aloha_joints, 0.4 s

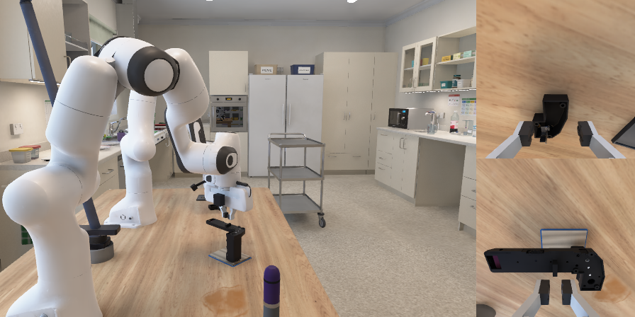R joints -6 22 49 130 -27 38 19, 443 7 141, 0 0 -100, 69 -72 0, 14. L joints -29 10 3 163 -3 7 -5, 376 511 54, 0 0 -100, -32 95 0, 52. Camera 425 -1118 524, 5 99 -16, 100 -5 0
[-0.510, 0.169, 0.047, 2.851, -0.054, 0.122, -0.091, 0.65, -0.102, 0.385, 0.849, 2.277, -0.479, 0.657, 0.334, 0.17]

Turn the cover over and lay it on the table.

[-0.510, 0.171, 0.047, 2.851, -0.054, 0.120, -0.091, 0.65, -0.105, 0.381, 0.854, 2.275, -0.472, 0.663, 0.330, 0.17]
